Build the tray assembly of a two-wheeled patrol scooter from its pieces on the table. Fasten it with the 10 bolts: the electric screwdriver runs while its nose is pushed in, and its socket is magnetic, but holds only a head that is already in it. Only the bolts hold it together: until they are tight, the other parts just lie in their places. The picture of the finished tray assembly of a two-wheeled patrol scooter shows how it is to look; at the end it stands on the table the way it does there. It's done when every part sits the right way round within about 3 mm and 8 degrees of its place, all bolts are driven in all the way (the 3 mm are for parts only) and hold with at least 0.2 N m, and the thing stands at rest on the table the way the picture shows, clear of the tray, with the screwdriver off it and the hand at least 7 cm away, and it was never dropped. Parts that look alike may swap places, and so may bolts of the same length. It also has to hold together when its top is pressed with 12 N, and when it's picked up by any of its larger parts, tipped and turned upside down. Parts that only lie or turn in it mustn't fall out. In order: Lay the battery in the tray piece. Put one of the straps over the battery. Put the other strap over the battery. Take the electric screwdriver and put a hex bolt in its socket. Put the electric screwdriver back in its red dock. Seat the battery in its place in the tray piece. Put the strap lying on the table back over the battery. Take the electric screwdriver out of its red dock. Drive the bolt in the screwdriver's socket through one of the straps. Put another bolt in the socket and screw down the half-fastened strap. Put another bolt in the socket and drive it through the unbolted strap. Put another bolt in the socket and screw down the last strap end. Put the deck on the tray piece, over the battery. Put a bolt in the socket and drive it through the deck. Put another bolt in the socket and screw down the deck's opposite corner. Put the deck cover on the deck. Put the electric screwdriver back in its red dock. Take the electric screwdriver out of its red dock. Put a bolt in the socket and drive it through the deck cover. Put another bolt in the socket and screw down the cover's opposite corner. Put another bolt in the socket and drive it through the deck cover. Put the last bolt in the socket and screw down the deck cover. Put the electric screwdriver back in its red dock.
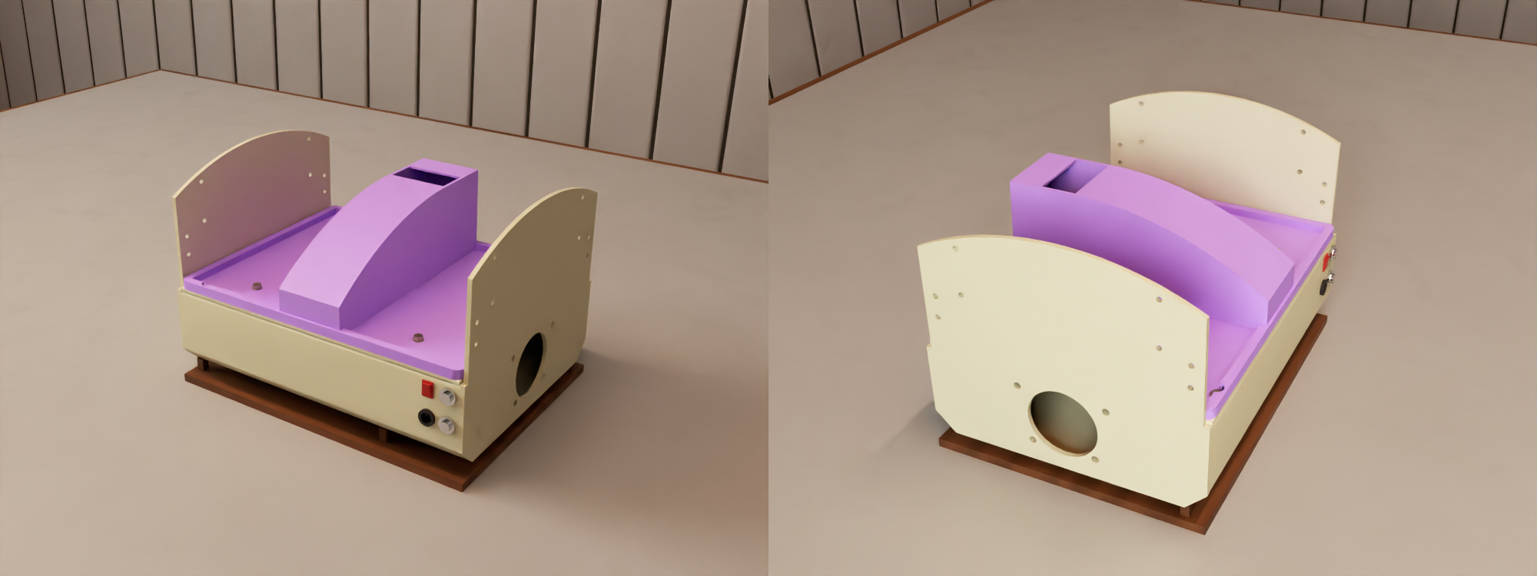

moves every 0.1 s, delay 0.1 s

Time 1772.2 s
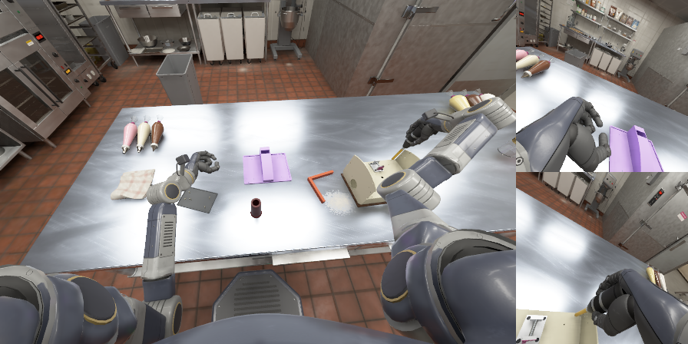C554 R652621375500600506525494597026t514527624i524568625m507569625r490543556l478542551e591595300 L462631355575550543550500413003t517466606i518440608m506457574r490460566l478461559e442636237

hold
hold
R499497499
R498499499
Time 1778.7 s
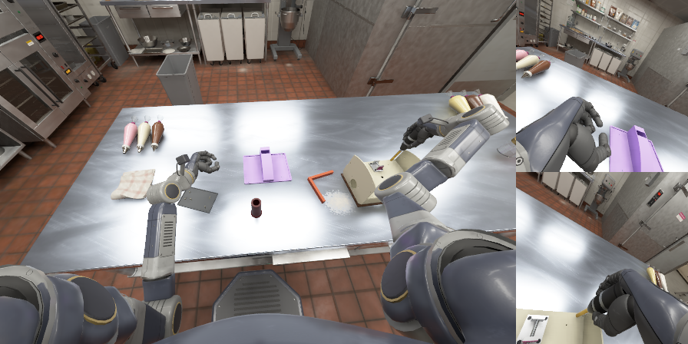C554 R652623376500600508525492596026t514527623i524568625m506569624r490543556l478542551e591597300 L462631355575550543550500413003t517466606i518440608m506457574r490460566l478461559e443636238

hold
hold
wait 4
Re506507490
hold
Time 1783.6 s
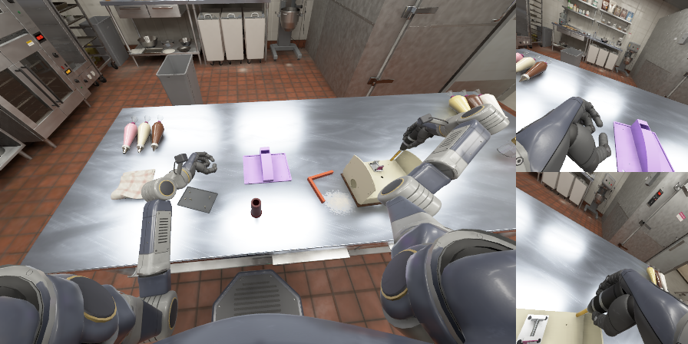C554 R651623376500600507525493596027t514527624i524568625m507569625r490543556l478542551e592598298 L458635353572562531539500408003t517466606i518440608m506457574r490460566l478461559e434635242

R498491499 L475518488494523525500
R499488499i497485495 L475520486496524526500
R499488498 L474520486498524526500
L473521486501523526500
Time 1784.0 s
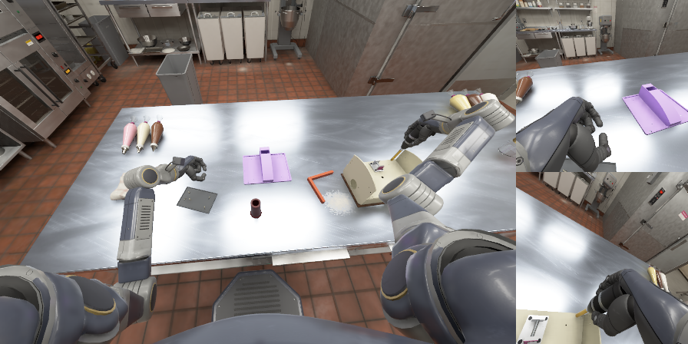C554 R651620375500600507525493597027t515527624i524568625m507569625r490543556l478542551e592596298 L446644347549587503504501400003t517466606i518440608m506457574r490460566l478461559e422631247

L474523487504523526500e486495498
L476524486506524526500
L477523484508524525500
L479521483510522523500
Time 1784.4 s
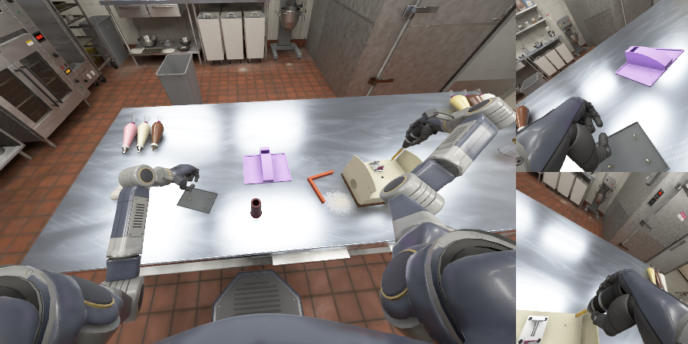C554 R651620375500600507525494597027t516527624i523568625m507569625r490543556l478542551e593596298 L433655341510599499467502406003t517466606i518440608m506457574r490460566l478461559e420631243

Rt503530489 L481517485509519519500
L484512489508514514500
L491507494505508507500
hold
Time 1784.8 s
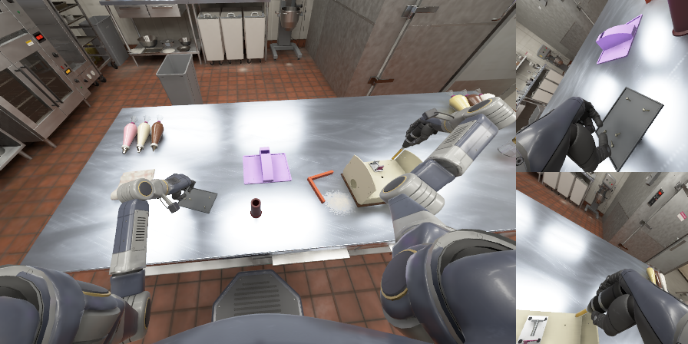C554 R651620375500600507525493597027t515527624i523568625m507569625r490543556l478542551e593596298 L425662336486598512444502417003t517466606i518440608m506457574r490460566l478461559e427633237

hold
hold
hold
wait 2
Rt503530489
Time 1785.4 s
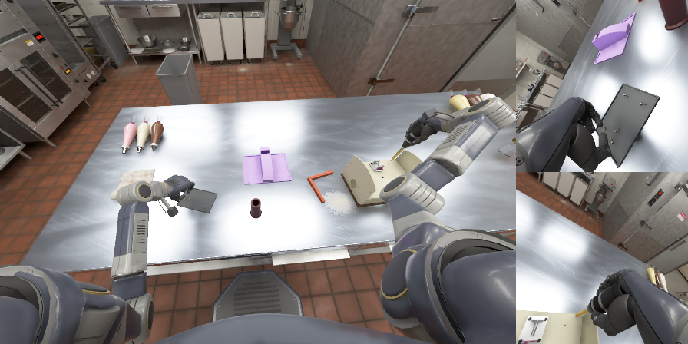C554 R651620375500600507525493597027t515527624i523568625m507569625r490543556l478542551e593596298 L425662336486598513443502418003t517466606i518440608m506457574r490460566l478461559e427633237

hold
Rt502530489
hold
hold
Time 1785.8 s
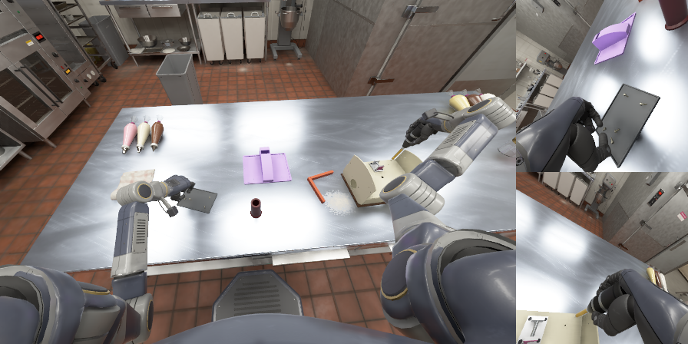C554 R651620375500600507525493597027t514527624i523568625m507569625r490543556l478542551e593596298 L425662336486598513443502418003t517466606i518440608m506457574r490460566l478461559e427633237

hold
Rt504530489
hold
Ri498486496
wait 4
L500503498500501500500
L502508497500502500500
L505512496500503500500
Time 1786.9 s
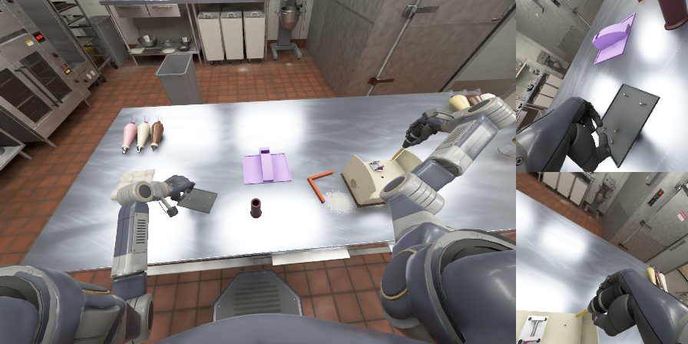C554 R651620375500600507525493597027t514527624i523568625m507569625r490543556l478542551e593596298 L425663336486598513442502418003t517466606i518440608m506457574r490460566l478461559e428634237

L506516495500503500500
L503516496500502500500
L500513497
L499510498500501500500
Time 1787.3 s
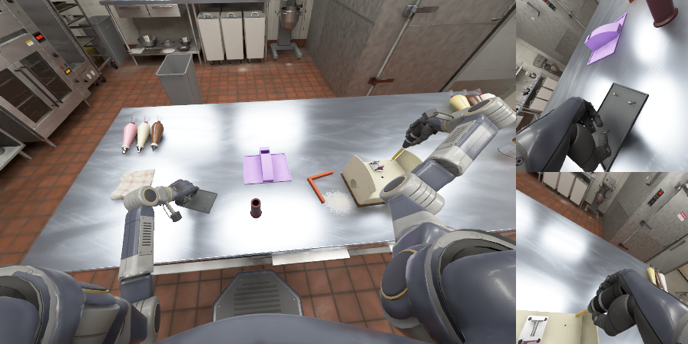C554 R651620375500600507525493597027t514527624i523568625m507569625r490543556l478542551e593596298 L427670335486598513440502420003t517466606i518440608m506457574r490460566l478461559e432635235

Rt505530489 L499506499
L499503499
Rm499485494 Li500500501
hold
